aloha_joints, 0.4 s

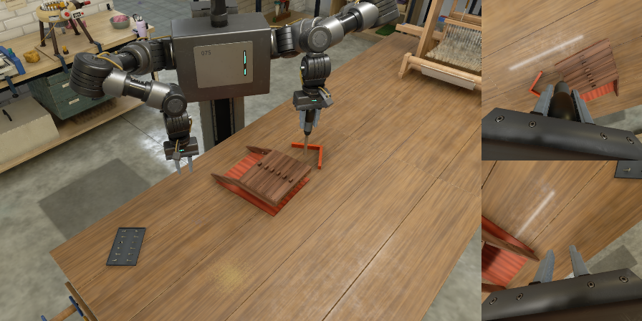R joints 111 26 -120 130 -63 2 6, 406 -193 135, 0 0 -100, 7 -100 0, 30. L joints 130 36 -113 128 -72 26 -1, 422 241 279, -1 0 -100, 0 -100 0, 35. Torso joints 688. Base. Camera 1377 -139 1008, -74 11 -66, 17 98 -3
[2.260, 0.634, -1.976, 2.228, -1.249, 0.452, -0.018, 0.31, 1.944, 0.457, -2.094, 2.277, -1.094, 0.037, 0.100, 0.27, 0.688, 0.000, 0.000, 0.000]

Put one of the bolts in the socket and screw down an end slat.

[2.262, 0.633, -1.975, 2.228, -1.250, 0.454, -0.017, 0.22, 1.946, 0.510, -2.107, 2.225, -1.105, 0.059, 0.157, 0.09, 0.688, 0.000, 0.000, 0.001]
